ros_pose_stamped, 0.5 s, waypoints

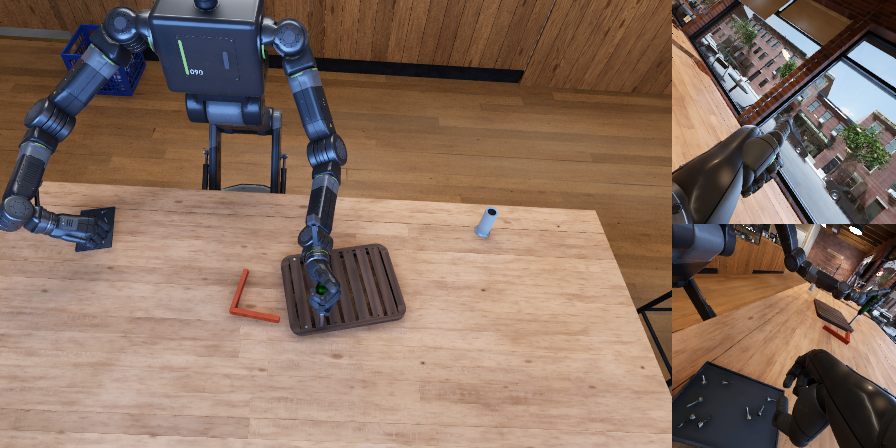R 468 -289 798, -22 8 -97, -9 99 10, 4, tips 17 33 106, 18 61 108, 6 44 74, -10 40 66, -22 39 59. L 746 307 967, 85 -51 10, -49 -85 -17, 0, tips 65 -95 79, 21 -38 73, 5 -34 70, -11 -28 64, -28 -40 73. Base. Camera 1212 330 1881, -61 3 -79, -2 100 6
right_pose: {position: {x: 0.4682, y: -0.2890, z: 0.7976}, orientation: {x: 0.052, y: -0.992, z: -0.045, w: 0.106}}
right_gripper: {position: 0.0041}
right_thumb: {thumb_x: 0.0174, thumb_y: 0.0332, thumb_z: 0.1064}
right_index: {index_x: 0.0182, index_y: 0.0610, index_z: 0.1075}
right_middle: {middle_x: 0.0061, middle_y: 0.0437, middle_z: 0.0740}
right_ring: {ring_x: -0.0098, ring_y: 0.0402, ring_z: 0.0661}
right_little: {little_x: -0.0217, little_y: 0.0394, little_z: 0.0590}
left_pose: {position: {x: 0.7463, y: 0.3073, z: 0.9665}, orientation: {x: 0.631, y: -0.232, z: 0.728, w: 0.136}}
left_gripper: {position: 0.0000}
left_thumb: {thumb_x: 0.0653, thumb_y: -0.0945, thumb_z: 0.0793}
left_index: {index_x: 0.0215, index_y: -0.0379, index_z: 0.0728}
left_middle: {middle_x: 0.0052, middle_y: -0.0340, middle_z: 0.0696}
left_ring: {ring_x: -0.0110, ring_y: -0.0284, ring_z: 0.0637}
left_little: {little_x: -0.0276, little_y: -0.0396, little_z: 0.0728}
base: {forward: 0.0000, left: 0.0000, turn_left: 0.000}

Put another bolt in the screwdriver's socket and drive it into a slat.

right_pose: {position: {x: 0.4685, y: -0.2888, z: 0.7975}, orientation: {x: 0.052, y: -0.992, z: -0.045, w: 0.107}}
right_gripper: {position: 0.0039}
right_thumb: {thumb_x: 0.0176, thumb_y: 0.0329, thumb_z: 0.1066}
right_index: {index_x: 0.0183, index_y: 0.0600, index_z: 0.1074}
right_middle: {middle_x: 0.0060, middle_y: 0.0439, middle_z: 0.0742}
right_ring: {ring_x: -0.0098, ring_y: 0.0404, ring_z: 0.0665}
right_little: {little_x: -0.0214, little_y: 0.0394, little_z: 0.0586}
left_pose: {position: {x: 0.7442, y: 0.3073, z: 0.9583}, orientation: {x: 0.629, y: -0.231, z: 0.729, w: 0.138}}
left_thumb: {thumb_x: 0.0640, thumb_y: -0.0952, thumb_z: 0.0793}
left_index: {index_x: 0.0224, index_y: -0.0400, index_z: 0.0680}
left_middle: {middle_x: 0.0050, middle_y: -0.0371, middle_z: 0.0628}
left_ring: {ring_x: -0.0111, ring_y: -0.0317, ring_z: 0.0586}
left_little: {little_x: -0.0280, little_y: -0.0401, little_z: 0.0714}
base: {forward: 0.0001, left: 0.0000, turn_left: 0.000}
